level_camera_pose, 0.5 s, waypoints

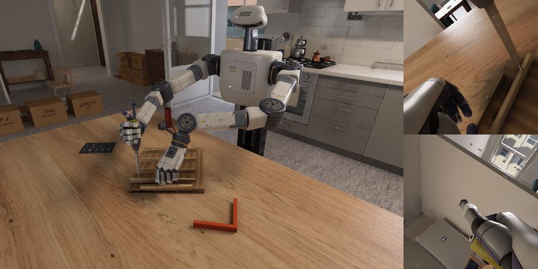R -181 309 696, 77 -25 -58, -63 -22 -74, 0, tips 68 94 79, 22 53 91, 5 45 86, -11 42 81, -29 47 76. L -116 522 693, 0 100 0, 51 0 86, 3, tips 18 -34 107, 18 -60 108, 6 -44 74, -10 -40 66, -21 -39 59. Base. Camera 564, 1 43 90, 100 -1 0
R455577424577475442437478426000t500500500i500500500m500500500r500500500l500500500 L471630423500600500551500586003t500500500i500500500m500500500r500500500l500500500 B500500500

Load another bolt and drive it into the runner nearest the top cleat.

R454576424578475442437478426000t497501502i500498495m500499493r500499494l500500499 Li501500500m500501500
